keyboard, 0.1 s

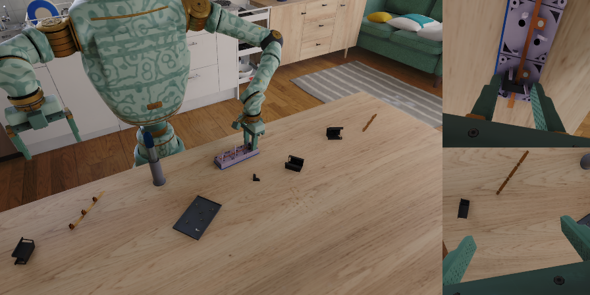R -457 440 582, 0 100 0, 84 0 55, 110. L 80 719 904, -2 100 0, -52 -1 86, 39. Base. Camera 1517, -3 63 78, 100 5 0

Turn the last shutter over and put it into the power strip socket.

L> r3 z8
